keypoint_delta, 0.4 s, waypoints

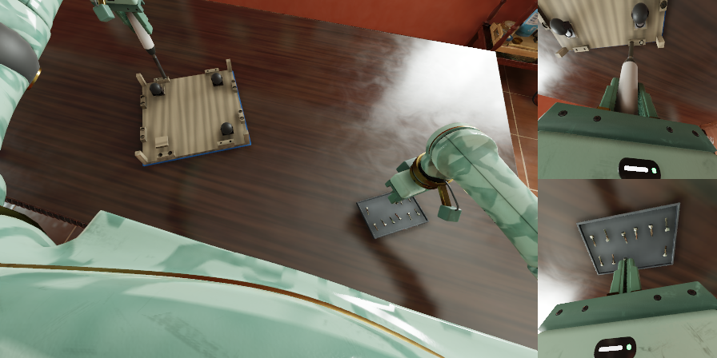R 309 529 206, 0 100 0, -94 0 -34, 3. L -340 379 631, 5 95 31, -99 1 12, 30. Base. Camera 1321, 0 90 44, 100 0 0

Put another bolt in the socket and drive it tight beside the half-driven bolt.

R500500500504500501496500498 L503499502528501495469501502
